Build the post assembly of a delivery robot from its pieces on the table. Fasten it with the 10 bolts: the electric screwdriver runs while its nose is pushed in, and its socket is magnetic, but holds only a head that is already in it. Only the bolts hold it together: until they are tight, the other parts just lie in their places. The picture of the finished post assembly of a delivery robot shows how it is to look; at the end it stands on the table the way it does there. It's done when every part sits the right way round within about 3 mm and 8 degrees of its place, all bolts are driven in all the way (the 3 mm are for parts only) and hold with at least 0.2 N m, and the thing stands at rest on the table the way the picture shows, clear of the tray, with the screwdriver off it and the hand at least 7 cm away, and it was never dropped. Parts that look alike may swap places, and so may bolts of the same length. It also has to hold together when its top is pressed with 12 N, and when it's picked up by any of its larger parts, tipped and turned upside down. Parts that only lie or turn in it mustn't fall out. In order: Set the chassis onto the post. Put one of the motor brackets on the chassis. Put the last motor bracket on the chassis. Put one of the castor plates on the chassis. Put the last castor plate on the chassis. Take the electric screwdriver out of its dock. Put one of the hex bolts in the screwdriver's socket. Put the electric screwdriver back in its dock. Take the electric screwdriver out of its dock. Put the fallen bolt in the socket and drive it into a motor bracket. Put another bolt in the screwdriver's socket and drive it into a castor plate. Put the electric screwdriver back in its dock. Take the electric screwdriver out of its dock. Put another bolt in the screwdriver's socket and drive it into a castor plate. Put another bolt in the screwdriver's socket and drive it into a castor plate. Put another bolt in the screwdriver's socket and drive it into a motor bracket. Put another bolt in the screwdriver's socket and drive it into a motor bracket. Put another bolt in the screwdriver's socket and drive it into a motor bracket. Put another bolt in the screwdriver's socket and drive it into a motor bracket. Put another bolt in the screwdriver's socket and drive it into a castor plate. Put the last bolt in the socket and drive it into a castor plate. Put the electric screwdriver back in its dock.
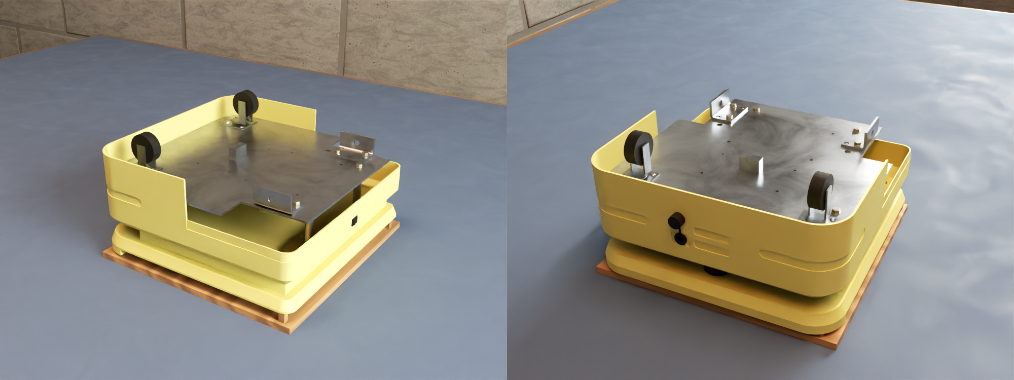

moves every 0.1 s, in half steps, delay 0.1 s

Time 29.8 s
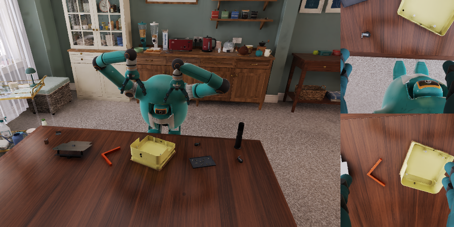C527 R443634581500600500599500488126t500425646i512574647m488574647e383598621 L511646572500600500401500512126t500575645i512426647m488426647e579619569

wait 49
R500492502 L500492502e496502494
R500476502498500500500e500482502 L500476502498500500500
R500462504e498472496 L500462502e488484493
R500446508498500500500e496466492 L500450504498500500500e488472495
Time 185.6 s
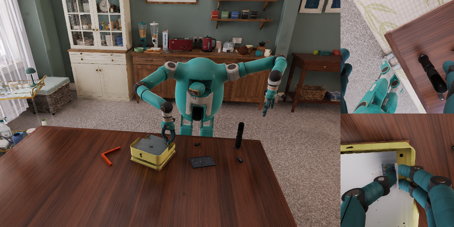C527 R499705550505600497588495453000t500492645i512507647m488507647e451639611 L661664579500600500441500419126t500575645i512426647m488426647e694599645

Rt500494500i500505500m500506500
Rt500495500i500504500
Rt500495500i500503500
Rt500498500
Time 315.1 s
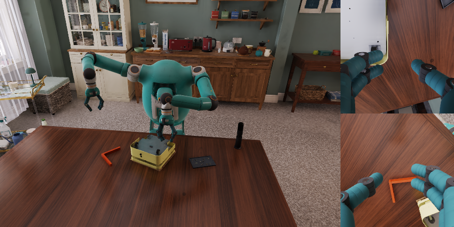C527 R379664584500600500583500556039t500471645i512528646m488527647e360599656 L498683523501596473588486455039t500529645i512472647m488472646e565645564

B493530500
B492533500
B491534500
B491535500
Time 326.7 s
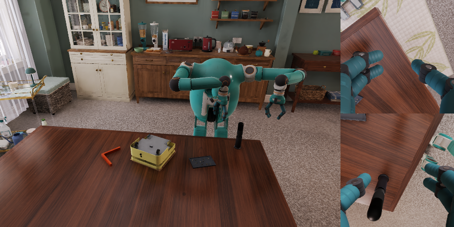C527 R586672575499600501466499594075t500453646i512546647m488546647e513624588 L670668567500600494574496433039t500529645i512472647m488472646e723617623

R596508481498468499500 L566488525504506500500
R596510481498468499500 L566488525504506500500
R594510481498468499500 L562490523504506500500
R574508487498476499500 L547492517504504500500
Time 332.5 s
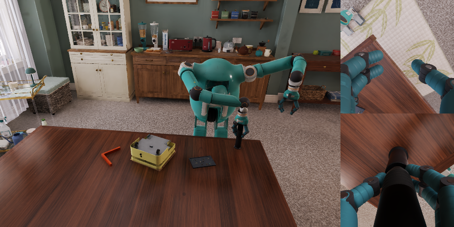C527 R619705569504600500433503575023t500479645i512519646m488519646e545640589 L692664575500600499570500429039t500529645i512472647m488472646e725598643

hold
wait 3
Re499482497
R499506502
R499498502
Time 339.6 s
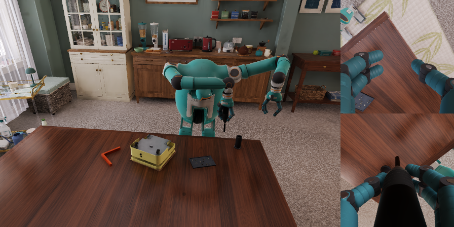C527 R587671563504600500433503574023t500479645i512519646m488519646e512618580 L661664569500600499570500429039t500529645i512472647m488472646e693598636

B521465500
B522464501
B522464501
B522463500
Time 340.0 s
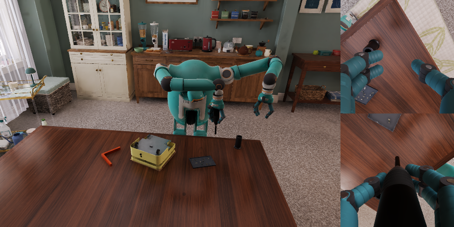C527 R571671555505600500433503574023t500479645i512519646m488519646e496618573 L644664561500600499570499429039t500529645i512472647m488472646e677598629

B521464500
B520466500
B520467501
B518470501
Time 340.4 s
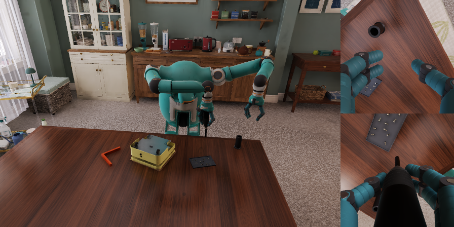C527 R554671547505600500433503574023t500479645i512519646m488519646e479618565 L627664553500600499570499429039t500529645i512472647m488472646e660598621

B516473500
B514476500
B512480500
B509485500
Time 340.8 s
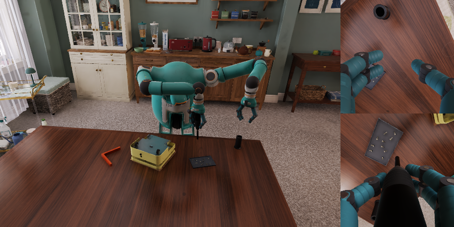C527 R541671541505600500433503574023t500479645i512519646m488519646e466618559 L615664547500600499570499429039t500529645i512472647m488472646e647598615

B507490500
B504494500
hold
hold
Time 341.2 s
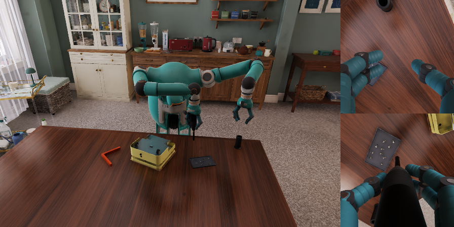C527 R536671538505600500433503574023t500479645i512519646m488519646e461618556 L609664545500600499570499429039t500529645i512472647m488472646e642598612

hold
hold
hold
hold
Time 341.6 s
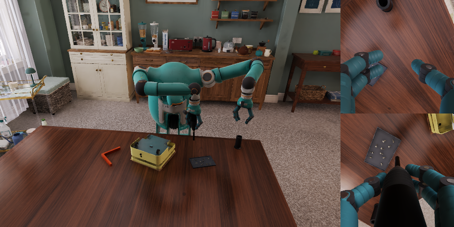C527 R536671539505600500433503574023t500479645i512519646m488519646e461618556 L610664545500600499570500429039t500529645i512472647m488472646e642598612

hold
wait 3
E498500
E482499
E454497
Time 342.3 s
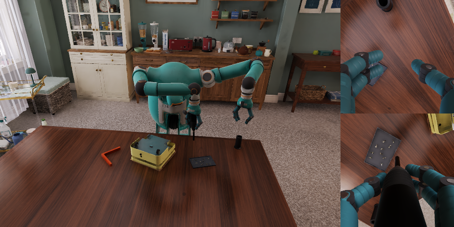C527 R536671539505600500433503574023t500479645i512519646m488519646e461618556 L609664545500600499570500429039t500529645i512472647m488472646e642598612

E419495
E391493
E374492
E373492
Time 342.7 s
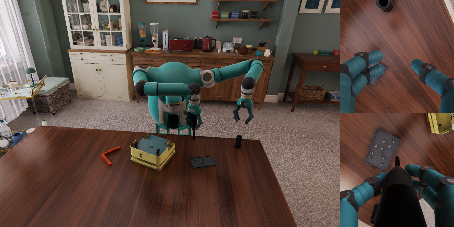C527 R536671539505600500433503574023t500479645i512519646m488519646e461618556 L609664545500600499570500429039t500529645i512472647m488472646e642598612

E387493
E415495
hold
hold
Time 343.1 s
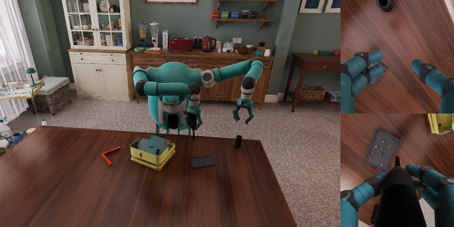C527 R536671539505600500433503574023t500479645i512519646m488519646e461618556 L609664545500600499570500429039t500529645i512472647m488472646e642598612

hold
hold
hold
hold
hold
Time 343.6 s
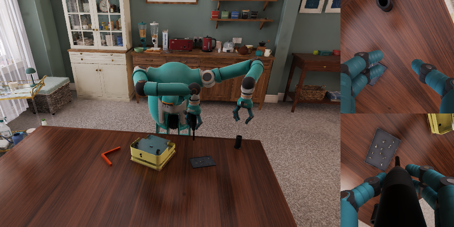C527 R536671539505600500433503574023t500479645i512519646m488519646e461618556 L609664545500600499570500429039t500529645i512472647m488472646e642598612

hold
hold
hold
hold
hold
Rt500531484
hold
Ri500476490
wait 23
Lt500502500i500498500m500498500
R493496503500496500500m500475488 L490506498499506498500t500510500i500490500m500489500
R481496507500492500500 L478516495498512496500t500518500i500482500m500481500
R463492516498484501500 L456532488499522494500t500524500i500476500m500476500
R446488522499476503500 L436548482498534492500t500525500i500473500m500474500
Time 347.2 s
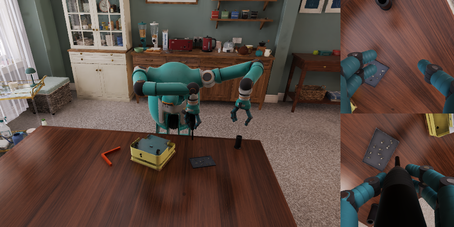C527 R533671540505600500430503571023t500479645i512519646m488519646e459618556 L606667544502600498565498424065t500542646i512460647m488459647e642600611

R433488526499470503500 L422556482500540491500t500518500
R427488528499468503500 L421556483499542489500i500490499
R425486529502466504500 L420558481499542489500
R425486529502466504500 L421560483501542488500
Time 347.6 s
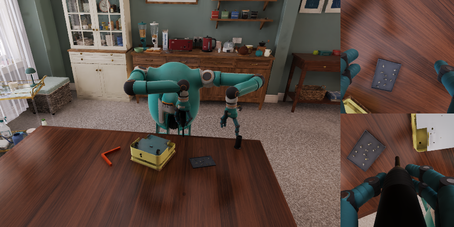C527 R519668546503600499415503553023t500479645i512519646m488519646e445617555 L590679540508600497539494408108t500563646i512438647m488438647e641620594

R425486529499466503500 L419562484501542488500
R425486529499468503500 L419560484502542490500
R425488529502468504500 L420558485504542489500
R428488530502466504500 L419558484505542487500e429542432
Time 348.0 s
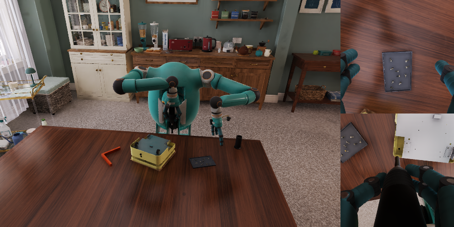C527 R502666552501600499405501530023t500479645i512519646m488519646e429616558 L572692536515599495507494400110t500564646i512437646m488437647e631637577

R431490531502468504500 L421558483505540487500e427522435
R433488528502470504500 L425556483504538489500
R446490522502476504500 L438546487505532491500
R465492515501484502500 L456534492504524494500
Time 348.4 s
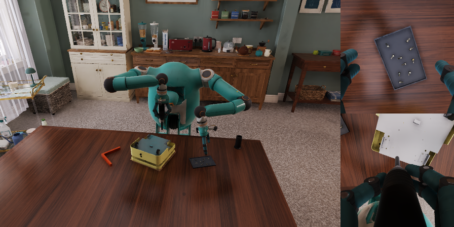C527 R487664558499600500400499506023t500479645i512519646m488519646e415615563 L555705532523597493477498403110t500564646i512437646m488437647e614645562

R484494508500492500500 L478518495501512497500
L493506499500504500500
R501498502501500502500
hold
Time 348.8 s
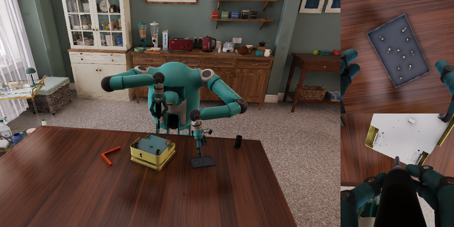C527 R483663560499600500400499501023t500479645i512519646m488519646e410615565 L551708531524597492469500405110t500564646i512437646m488437647e607648559

hold
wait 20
Lt500503500i500497500m500497500
Lt500507500i500493500m500493500
Lt500509500i500491500m500491500
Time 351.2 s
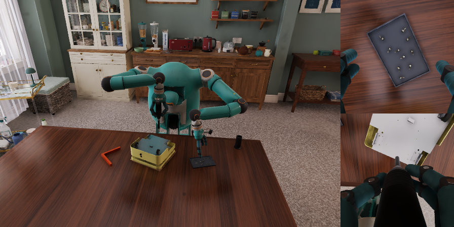C527 R483663560498600500400498501023t500479645i512519646m488519646e410615565 L551708531524597492469500405114t500566646i512435646m488435647e608648559

Lt500508500i500492500m500492500
Li500496500
hold
hold
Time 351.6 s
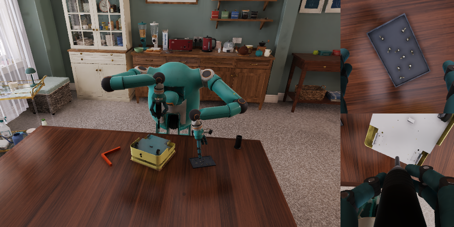C527 R483663560498600500400498501023t500479645i512519646m488519646e410615565 L551708531524597492469500405126t500575646i512426646m488426646e608648559

hold
L500502500500498500500t500495500i500505500m500505500
L495508498500490504500t500488500i500513500m500512500
L488516497500478509500i500512500m500512500
L478524495498462514500t500491500i500512500m500511500
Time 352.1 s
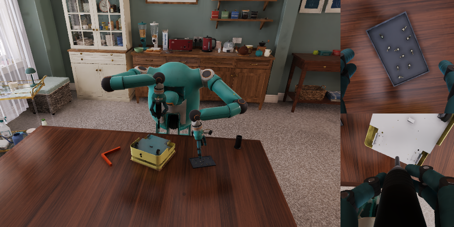C527 R483663560498600500400498501023t500479645i512519646m488519646e410615565 L550709531522597493474499403115t500567646i512435647m488435647e607648559

L472530489497450517500t500493500i500512500m500511500
L472532484498442519500t500494500i500512500m500511500
L476530483498440519500t500494499i500512500m500511500
L480526481497440517500t500493500i500512495m500511498
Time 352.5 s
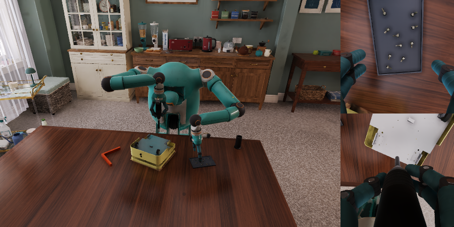C527 R483663560498600500400498501023t500479645i512519646m488519646e410615565 L544716529511599499514497401092t500558646i512450647m488448647e605655560

L486520480499442516500t500492499i500512490m500511493
L490514483499456512500t500491500i500513485m500512488
L494510487499470507500t500491497i500511489m500512486
Lt500491494i500510494m500511491
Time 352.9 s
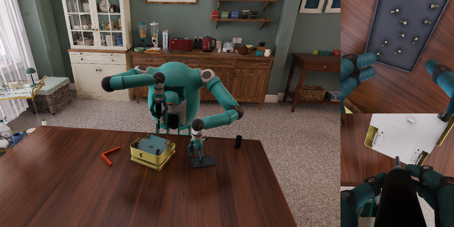C527 R483663560498600500400498501023t500479645i512519646m488519646e410615565 L540720525501600500550500413065t500548645i512467634m488464638e604660562

L502502499499496503500t500491490i500510498m500510495
Lt500487487i500513500m500509499
L500500500t500489490i500512500m500513500
Lt500492494i500511500m500512500
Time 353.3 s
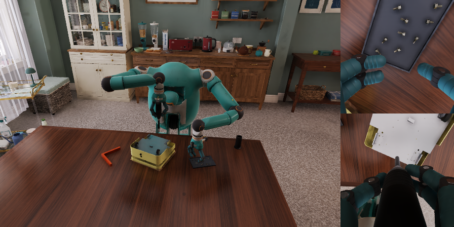C527 R483663560498600500400498501023t500479645i512519646m488519646e410615565 L540720524499600500554500416034t500531631i512482631m488479631e605661563

Lt500494498i500506499m500511499
Lt500495500i500504500m500506500
Lt500493501i500502500m500504500
Lt500486500
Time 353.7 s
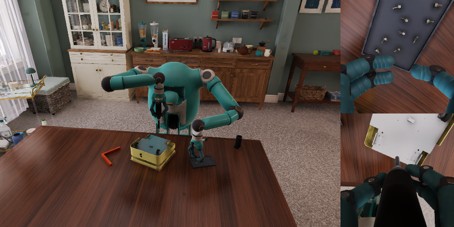C527 R483663560498600500400498501023t500479645i512519646m488519646e410615565 L540720524499600500554500416020t500525630i512488631m488488631e604661563

Lt500497499i500502499m500502499
Lt500497497i500504498m500503498
Lt500496497i500505497m500505497
Lt500494497i500505497
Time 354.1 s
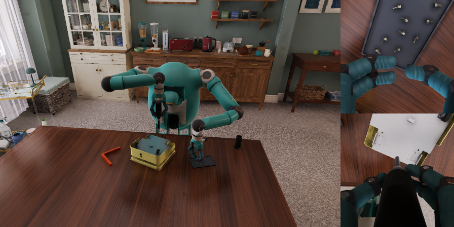C527 R483663560498600500400498501023t500479645i512519646m488519646e410615565 L540720524499600500554500416009t500518628i512491630m488491630e604661563

Li500503499
Lt500497499
Lt500498500
Lt500499504i500495503m500495503
hold
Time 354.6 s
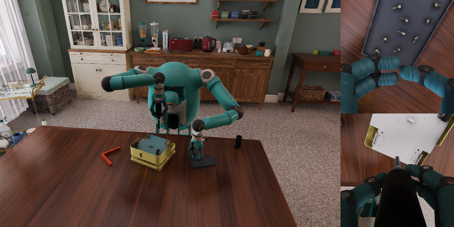C527 R483663560498600500400498501023t500479645i512519646m488519646e410615565 L540720524499600500554500416000t500512626i512495628m488494628e604661563

Lm500496502
hold
Li500499500
hold
Rt500531485
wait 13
L500502500
L501508502501502502500
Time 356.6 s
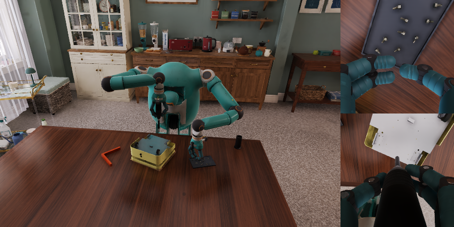C527 R483663560498600500400498501023t500479645i512519646m488519646e410615565 L540720524499600500554500416005t500512630i512490631m488490631e604661563

L501518502503504505500
L501532502501504506500
L501540502501502506500
L501534502
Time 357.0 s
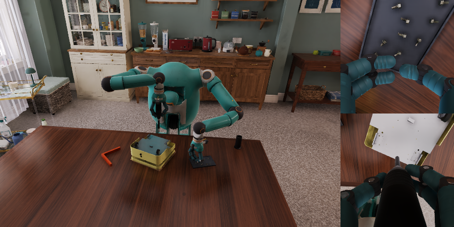C527 R483663560498600500400498501023t500479645i512519646m488519646e410615565 L540726525496600501551503414005t500512630i512490631m488490631e605663565

L500520500
L498512501
L500508500
L500504500
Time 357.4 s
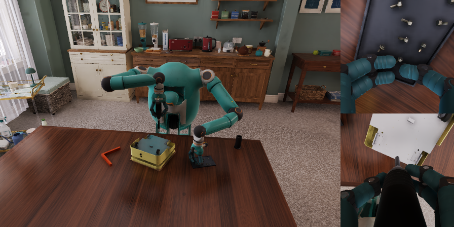C527 R483663560498600500400498501023t500479645i512519646m488519646e410615565 L540730525495600501551504414005t500512630i512490631m488490631e605665566

hold
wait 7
L501502502
hold
Rm500474488
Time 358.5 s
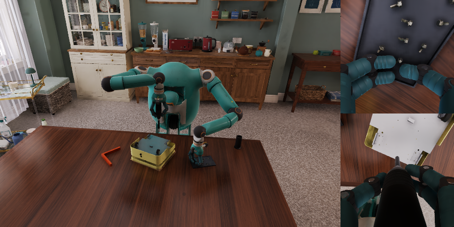C527 R483663560498600500400498501023t500479645i512519646m488519646e410615565 L540730525495600501551504414005t500512630i512490631m488490631e605666566

hold
L500502500
Lt500498500i500502500m500502500
L500502500t500494500i500505500m500505500
Li500505500
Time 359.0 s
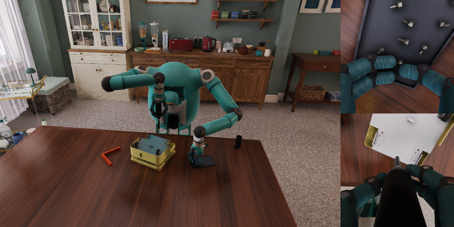C527 R483663560498600500400498501023t500479645i512519646m488519646e410615565 L540731525495600501551504414003t500510630i512491631m488491631e605666566

L498502501t500500499i500501500m500501500
Lt500498498i500502499m500502499
Lt500498498i500502499m500502499
hold
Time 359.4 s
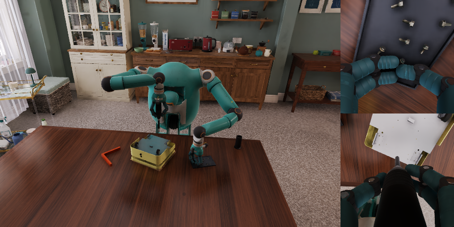C527 R483663560498600500400498501023t500479645i512519646m488519646e410615565 L540731525495600501551504414000t500506628i512495630m488494630e605666566

hold
L500502500
hold
hold
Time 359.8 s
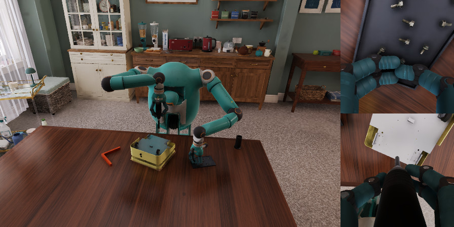C527 R483663560498600500400498501023t500479645i512519646m488519646e410615565 L540731525495600501551504414000t500506628i512495630m488495630e605666566

hold
hold
hold
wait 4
Lt500498499i500501499m500501499
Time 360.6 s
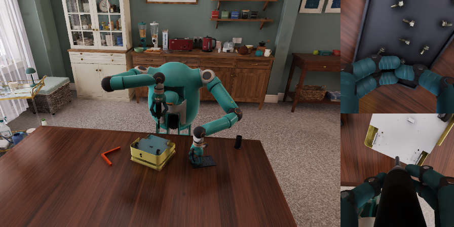C527 R483663560498600500400498501023t500479645i512519646m488519646e410615565 L540731525495600501551504414000t500506628i512495630m488495630e605666566

L502498499
L500494500
L500486500i500501500
L500480500
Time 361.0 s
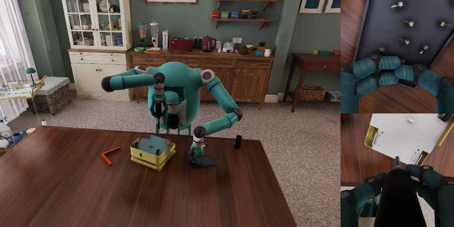C527 R483663560498600500400498501023t500479645i512519646m488519646e410615565 L540731525495600501551504414000t500505628i512495629m488495630e605666566

L499472498
L500470500
L500476500
L500486500
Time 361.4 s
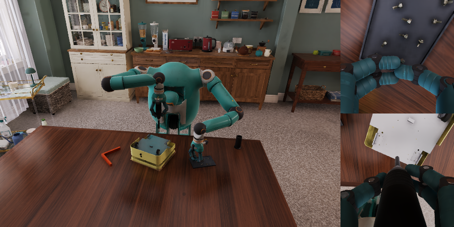C527 R483663560498600500400498501023t500479645i512519646m488519646e410615565 L540725525495600501551504414000t500505628i512495630m488495630e606663565

hold
hold
hold
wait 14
R504498498 L500488500
